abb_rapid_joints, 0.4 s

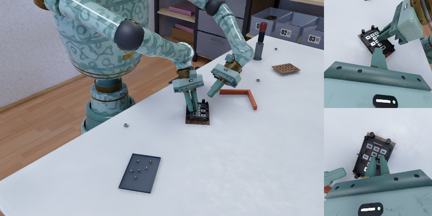R joints 81 -8 -119 79 -154 89 97, 456 46 792, 43 -15 -89, -34 -94 0, 13. L joints 63 40 -85 71 -67 67 -116, 478 131 825, -15 -80 -58, -98 18 0, 0. Torso joints 336. Base. Camera 1016 -773 1446, -55 62 -55, 75 66 0
T_ROB_R: MoveAbsJ [81.1,-7.8,-118.6,78.9,-153.8,89.3,97.1], vmax, fine, tool0;
T_ROB_R: g_MoveTo 13.1;
T_ROB_L: MoveAbsJ [63.2,40.0,-85.2,71.1,-66.6,67.3,-116.4], vmax, fine, tool0;
T_ROB_L: g_MoveTo 0.0;
Set_torso [336.0];
Set_base [0.0,0.0,0.0];

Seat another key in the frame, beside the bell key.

T_ROB_R: MoveAbsJ [81.1,-7.9,-118.5,78.9,-153.8,90.0,97.8], vmax, fine, tool0;
T_ROB_R: g_MoveTo 13.4;
Set_base [0.0,0.2,0.0];
